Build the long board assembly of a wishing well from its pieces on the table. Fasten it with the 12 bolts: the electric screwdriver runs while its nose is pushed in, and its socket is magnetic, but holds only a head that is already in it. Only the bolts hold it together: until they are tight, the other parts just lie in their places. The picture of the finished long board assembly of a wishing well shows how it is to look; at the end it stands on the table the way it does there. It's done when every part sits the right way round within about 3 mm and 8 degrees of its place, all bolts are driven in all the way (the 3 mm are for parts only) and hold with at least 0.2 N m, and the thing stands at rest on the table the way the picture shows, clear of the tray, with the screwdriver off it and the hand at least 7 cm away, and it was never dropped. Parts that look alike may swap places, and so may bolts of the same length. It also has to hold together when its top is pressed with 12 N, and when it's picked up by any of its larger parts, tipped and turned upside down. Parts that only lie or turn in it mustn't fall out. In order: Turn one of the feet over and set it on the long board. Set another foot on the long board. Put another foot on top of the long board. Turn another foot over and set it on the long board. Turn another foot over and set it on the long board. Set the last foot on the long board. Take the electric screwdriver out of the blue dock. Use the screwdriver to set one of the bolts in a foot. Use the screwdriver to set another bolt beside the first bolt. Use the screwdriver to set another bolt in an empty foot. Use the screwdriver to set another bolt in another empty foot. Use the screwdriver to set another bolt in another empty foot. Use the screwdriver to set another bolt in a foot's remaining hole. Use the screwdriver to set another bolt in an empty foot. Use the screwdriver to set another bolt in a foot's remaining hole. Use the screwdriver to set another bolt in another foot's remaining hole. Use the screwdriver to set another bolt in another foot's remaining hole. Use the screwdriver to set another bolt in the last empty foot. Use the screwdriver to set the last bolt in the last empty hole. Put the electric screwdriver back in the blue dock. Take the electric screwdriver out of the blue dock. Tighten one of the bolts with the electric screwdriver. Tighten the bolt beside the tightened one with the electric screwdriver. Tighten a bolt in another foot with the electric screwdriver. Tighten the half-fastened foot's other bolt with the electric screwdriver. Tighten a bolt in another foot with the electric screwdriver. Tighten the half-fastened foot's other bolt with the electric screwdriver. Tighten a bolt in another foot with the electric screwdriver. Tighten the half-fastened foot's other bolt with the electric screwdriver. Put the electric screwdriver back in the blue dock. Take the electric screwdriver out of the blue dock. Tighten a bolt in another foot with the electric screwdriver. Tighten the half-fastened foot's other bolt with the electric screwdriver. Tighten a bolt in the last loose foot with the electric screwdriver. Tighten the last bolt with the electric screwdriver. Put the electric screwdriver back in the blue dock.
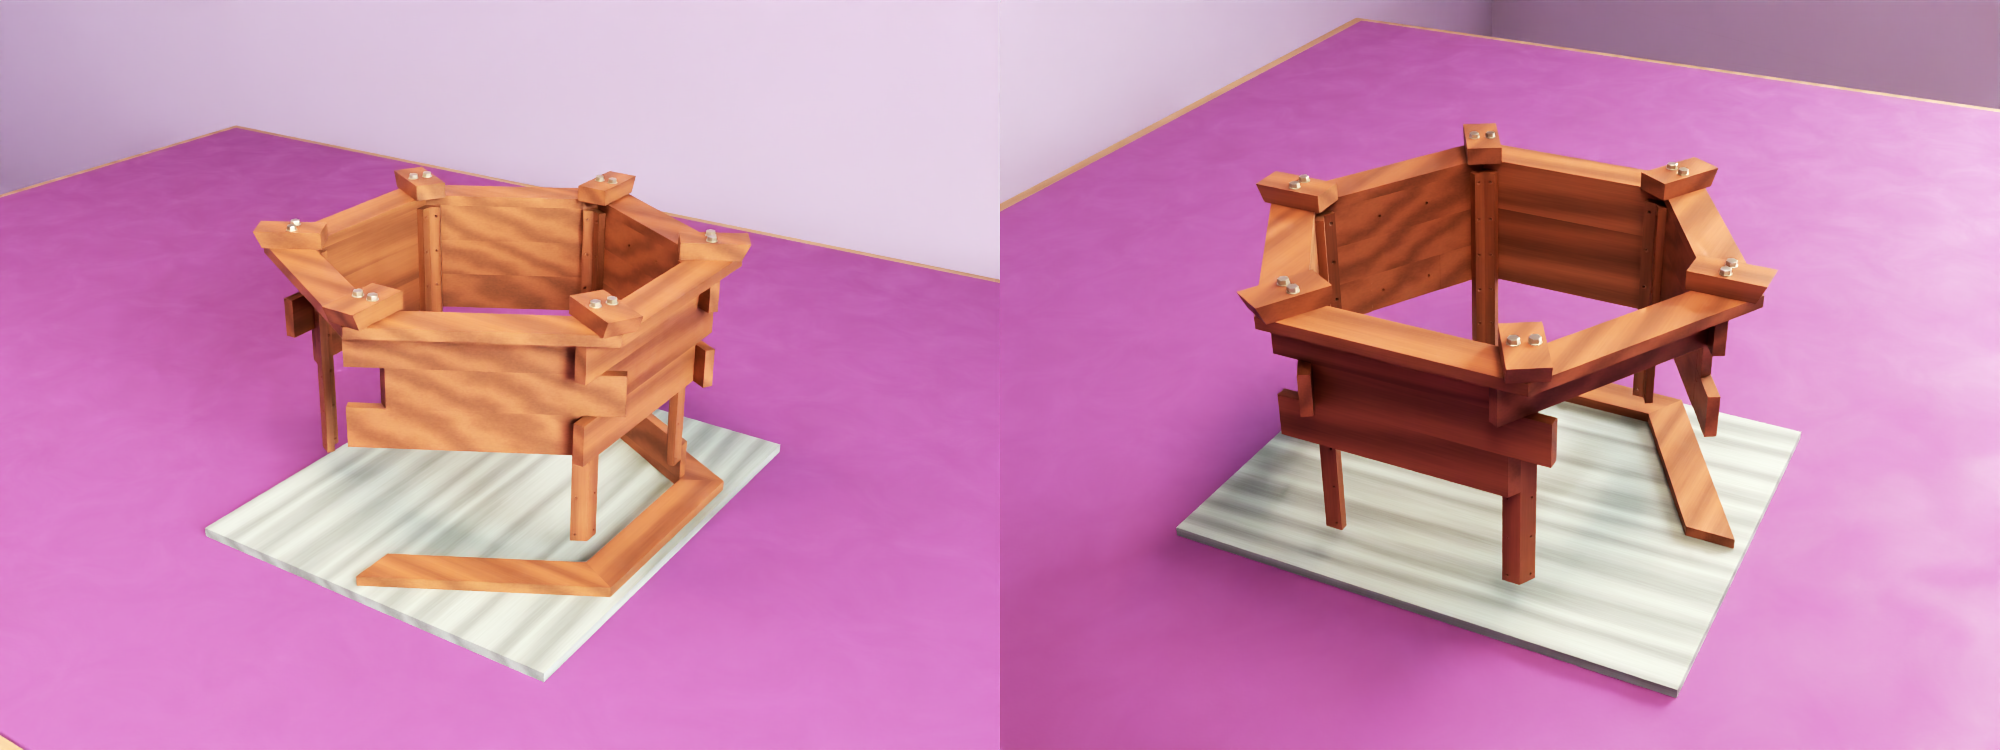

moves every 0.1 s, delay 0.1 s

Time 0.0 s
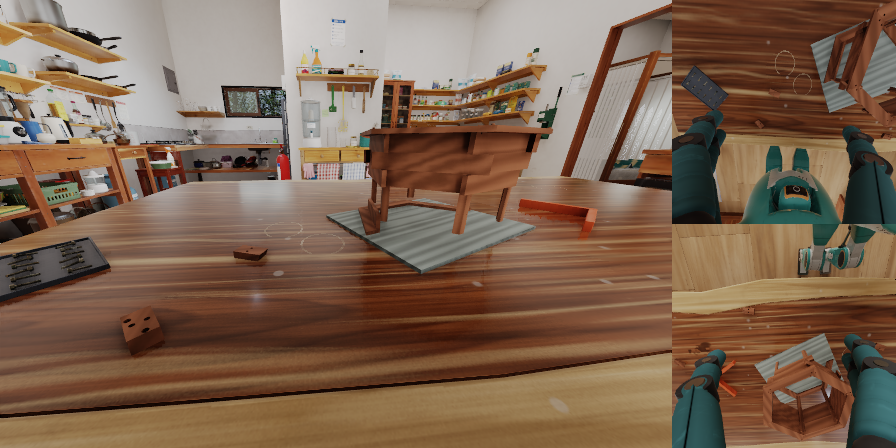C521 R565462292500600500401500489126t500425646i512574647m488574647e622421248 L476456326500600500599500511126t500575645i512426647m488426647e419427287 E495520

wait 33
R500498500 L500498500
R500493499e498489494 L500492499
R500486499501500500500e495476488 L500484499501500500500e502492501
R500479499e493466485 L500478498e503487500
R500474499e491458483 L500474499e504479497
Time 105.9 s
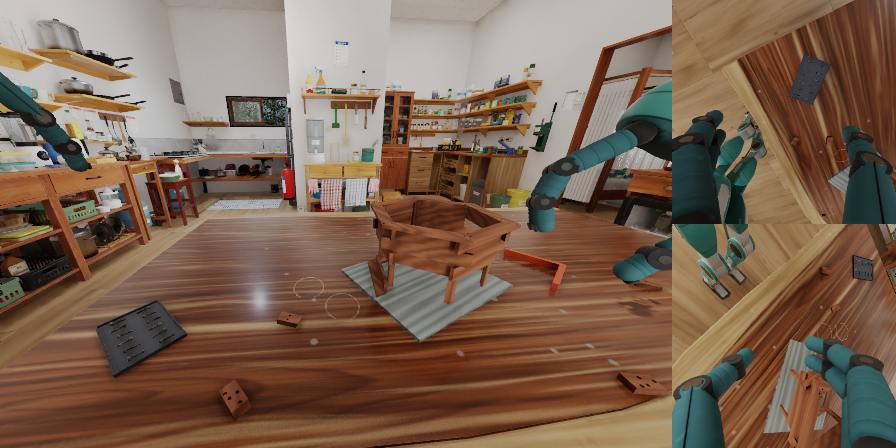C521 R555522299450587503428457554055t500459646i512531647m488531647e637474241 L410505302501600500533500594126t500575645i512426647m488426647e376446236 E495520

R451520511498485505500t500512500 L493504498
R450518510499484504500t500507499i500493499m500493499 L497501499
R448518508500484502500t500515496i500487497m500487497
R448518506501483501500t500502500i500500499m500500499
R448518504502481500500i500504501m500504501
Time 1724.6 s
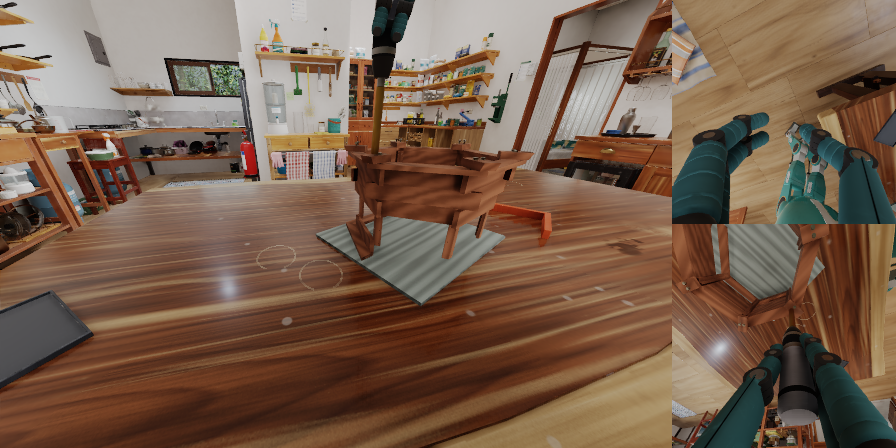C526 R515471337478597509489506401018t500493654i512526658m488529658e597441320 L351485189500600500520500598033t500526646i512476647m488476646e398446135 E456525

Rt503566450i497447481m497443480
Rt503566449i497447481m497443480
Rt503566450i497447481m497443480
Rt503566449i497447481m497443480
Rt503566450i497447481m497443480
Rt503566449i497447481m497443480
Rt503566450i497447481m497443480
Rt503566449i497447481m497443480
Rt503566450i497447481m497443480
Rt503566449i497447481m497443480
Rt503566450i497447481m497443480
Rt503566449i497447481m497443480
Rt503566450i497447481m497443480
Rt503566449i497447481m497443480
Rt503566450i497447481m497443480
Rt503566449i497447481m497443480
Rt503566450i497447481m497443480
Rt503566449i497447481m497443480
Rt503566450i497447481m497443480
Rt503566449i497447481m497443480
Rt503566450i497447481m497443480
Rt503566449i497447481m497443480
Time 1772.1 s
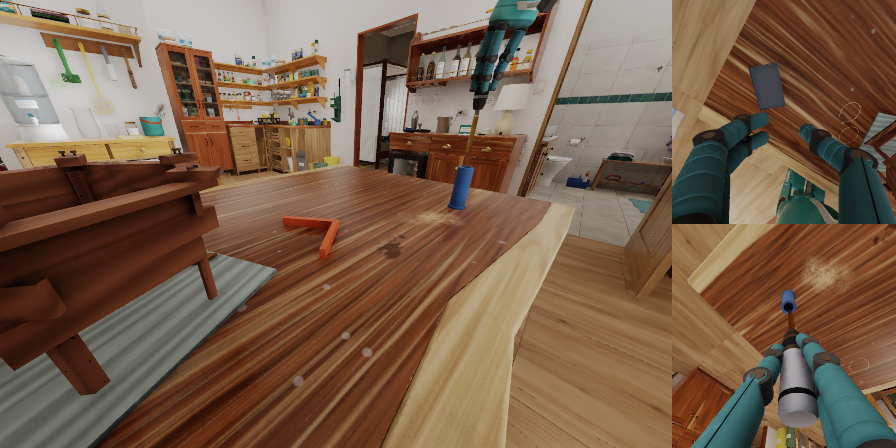C526 R586479400500598520402505479016t500492654i512522657m488530658e601445319 L351484189500600500520500598033t500526646i512476647m488476646e398446135 E456525

Rt504567449i497450480m497443480
Rt504566450i497450480m497443480
R499499499t504567449i497450480m497443480
Rt504566450i497450480m497443480
Rt504567449i497450480m497443480
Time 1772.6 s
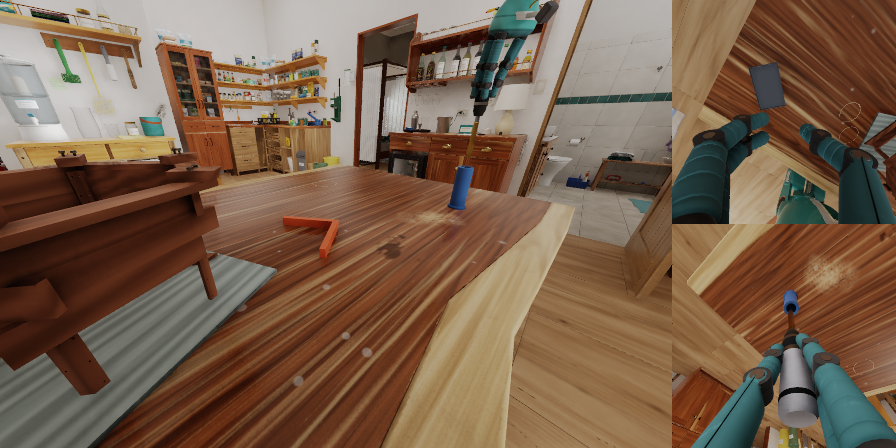C526 R587482400501598520402505480016t500492654i512522657m488530658e602446318 L351484189500600500520500598033t500526646i512476647m488476646e398446135 E456525

Rt504566450i497450480m497443480
Rt504567449i497450480m497443480
Rt504566450i497450480m497443480
Rt504567449i497450480m497443480
Rt504566450i497450480m497443480
Rt504567449i497450480m497443480
Rt504566450i497450480m497443480
Rt504567449i497450480m497443480
Rt504566450i497450480m497443480
Rt504567449i497450480m497443480
Rt504566450i497450480m497443480
Rt504567449i497450480m497443480
Rt504566450i497450480m497443480
Rt504567449i497450480m497443480
Rt504566450i497450480m497443480
Rt504567449i497450480m497443480
Rt504566450i497450480m497443480
Rt504567449i497450480m497443480
Rt504566450i497450480m497443480
Rt504567449i497450480m497443480
Rt504566450i497450480m497443480
Rt504567449i497450480m497443480
Rt504566450i497450480m497443480
Rt504567449i497450480m497443480
Rt504566450i497450480m497443480
Rt504567449i497450480m497443480
Rt504566450i497450480m497443480
Rt504567449i497450480m497443480
Rt504566450i497450480m497443480
Rt504567449i497450480m497443480
Rt504566450i497450480m497443480
Rt504567449i497450480m497443480
Rt504566450i497450480m497443480
Rt504567449i497450480m497443480
Rt504566450i497450480m497443480
Rt504567449i497450480m497443480
Rt504566450i497450480m497443480
Rt504567449i497450480m497443480
Rt504566450i497450480m497443480
Rt504567449i497450480m497443480
Rt504566450i497450480m497443480
Rt504567449i497450480m497443480
Rt504566450i497450480m497443480
Rt504567449i497450480m497443480
Rt504566450i497450480m497443480
Rt504567449i497450480m497443480
Rt504566450i497450480m497443480
Rt504567449i497450480m497443480
Rt504566450i497450480m497443480
Rt504567449i497450480m497443480
Rt504566450i497450480m497443480
Rt504567449i497450480m497443480
Rt504566450i497450480m497443480
Rt504567449i497450480m497443480
Rt504566450i497450480m497443480
Rt504567449i497450480m497443480
Rt504566450i497450480m497443480
Rt504567449i497450480m497443480
R500500500t504566450i497450480m496443480
R500503499t504567449i496450480m496443480
R500507498t504566450i496450480m496443480
R501509499500500501500t504567449i496450480m496443480
R501511500t504566450i496450480m496443480
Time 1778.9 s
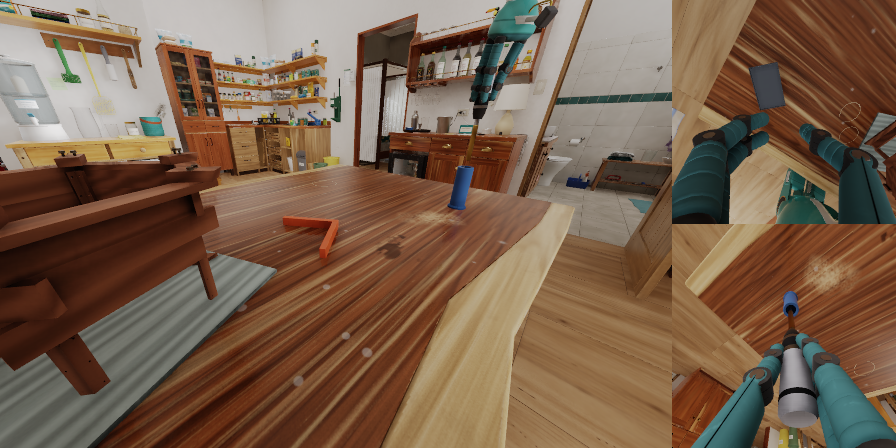C526 R587484400501598520402505480016t500492654i512522657m488530658e603447318 L351484189500600500520500598033t500526646i512476647m488476646e398446135 E456525

R500514500500500501500t504567449i496450480m496443480
R499519500t504566450i496450480m496443480
R500527500t504567449i496450480m496443480
R500532500t504566450i496450480m496443480
R500533500t504567449i496450480m496443480
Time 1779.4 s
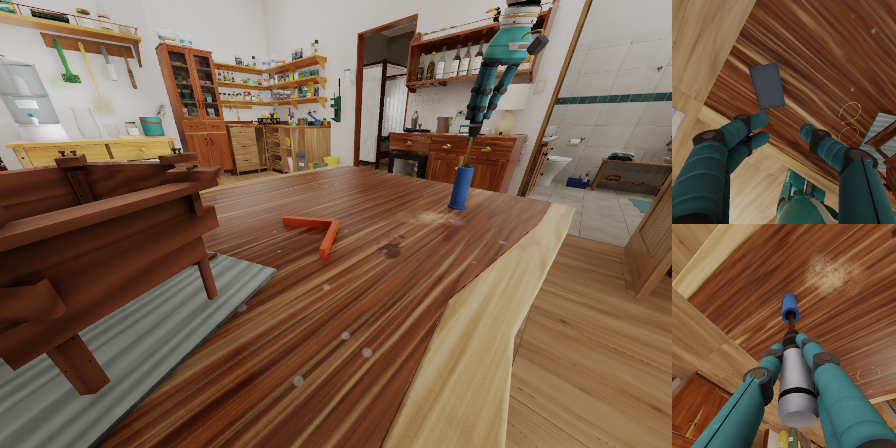C526 R587496400500598520402504480016t500492654i512522657m488530658e605449317 L351484189500600500520500598033t500526646i512476647m488476646e398446135 E456525

R500530499t504566450i496451480m496443480
R500524499t504567449i496451480m496443480
R500517499t504566450i496451480m496443480
R499511500t504567449i496450480m496443480
R499507500t504566450i496450480m496443480
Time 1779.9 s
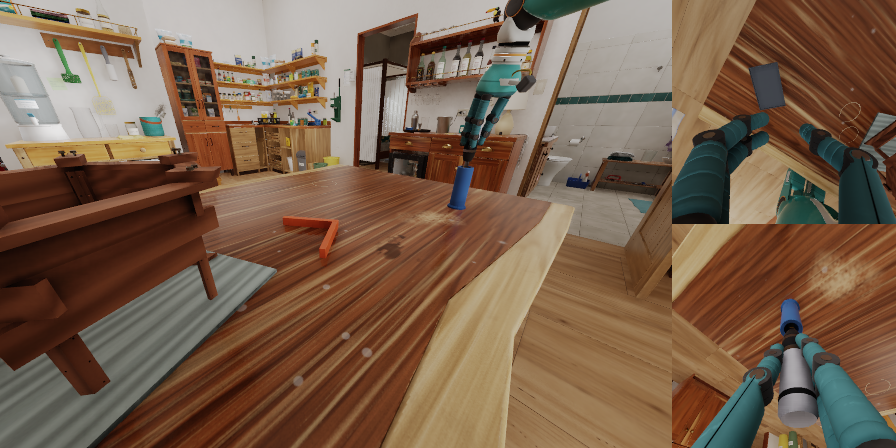C526 R587509400500598520402504480016t500492654i512522657m488530658e607451316 L351484189500600500520500598033t500526646i512476647m488476646e398446135 E456525

R500503500t504567449i496450480m496443480
Rt504566450i496451480m496443480
Rt504567449i496451480m496443480
Rt504566450i496451480m496443480
Rt504567449i496450480m496443480
Rt504566450i496450480m496443480
Rt504567449i496451480m496443480
Rt504566450i496451480m496443480
Rt504567449i496451480m496443480
Rt504566450i496450480m496443480
Rt504567449i496450480m496443480
Rt504566450i496451480m496443480
Rt504567449i496451480m496443480
Rt504566450i496451480m496443480
R500500500t504567449i496450480m496443480
R500502501t504566450i496450480m496443480
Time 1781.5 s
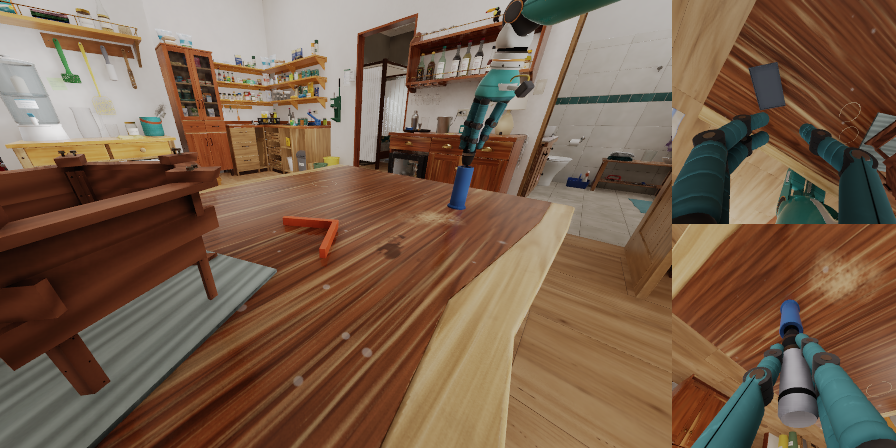C526 R587511400499598520402504480016t500492654i512522657m488530658e607451316 L351484189500600500520500598033t500526646i512476647m488476646e398446135 E456525

R501503501t504567449i496451480m496443480
R501503500t504566450i496451480m496443480
R500504499t504567449i496451480m496443480
R500504500t504566450i496450480m496443480
R500504500t504567449i496450480m496443480
